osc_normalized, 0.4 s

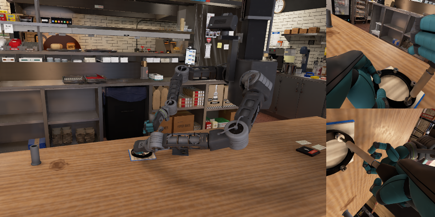R 626 153 163, 97 3 -25, -12 93 -35, 0, tips 36 64 102, 20 36 71, 5 38 70, -9 34 66. L 601 208 56, -17 -69 -71, -97 25 0, 5, tips 18 -32 107, 18 -62 108, 6 -43 74, -10 -41 66. Base. Camera 563 1396 623, -5 -96 -27, -100 4 3

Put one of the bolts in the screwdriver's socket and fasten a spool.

[-0.004, 0.006, -0.030, 0.000, 0.000, 0.000, 1.00, 0.000, 0.000, 0.000, 0.000, 0.000, 0.000, 0.000, 0.000, 0.000, 0.000, 0.000, 0.000, 0.000, 0.000, 0.000, 0.000, 0.000, 0.000, 0.89, 0.000, 0.000, 0.000, 0.000, 0.000, 0.000, 0.000, 0.000, 0.000, 0.000, 0.000, 0.000, 0.000, 0.000, 0.000]
